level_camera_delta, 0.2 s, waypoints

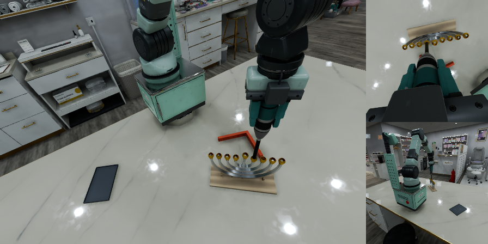R 146 283 280, 0 100 0, -98 0 21, 37. Camera 1330, -10 68 72, 99 15 0

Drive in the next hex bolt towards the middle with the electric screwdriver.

R500503500500500500483
